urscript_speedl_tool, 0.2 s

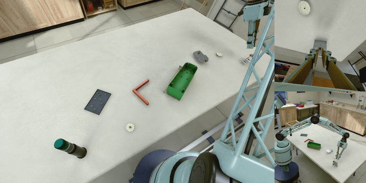R 756 537 728, 32 87 -38, 77 -1 63, 15. Base. Head 2 57. Camera 664, 0 84 55, 100 0 0

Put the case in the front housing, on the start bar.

speedl(in_tool([-0.125, -0.002, 0.033, 0.01, 1.15, 0.01]), a=5)
rq_move(234)
set_base([0.000, 0.000, 0.00])
set_head([0.00, 0.00])
